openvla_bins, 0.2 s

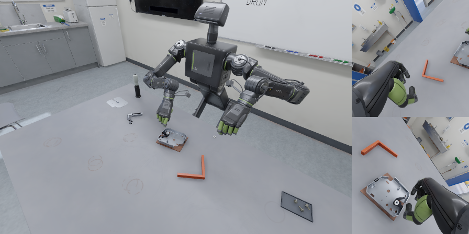R -54 39 928, -9 76 64, -26 60 -76, 14, tips 17 27 106, 17 68 108, 6 44 74, -10 40 66, -22 39 59. L 213 65 685, -1 77 63, 77 -40 50, 14, tips 17 -26 107, 17 -68 107, 6 -44 74, -10 -40 66, -21 -39 59. Base. Camera 714, 2 -78 -63

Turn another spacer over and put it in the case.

126 118 138 128 113 116 38 128 128 128 128 128 128 128 128 128 128 128 128 128 128 128 128 128 128 128 128 128 38 128 128 128 128 128 128 128 128 128 128 128 128 128 128 128 128 128 128
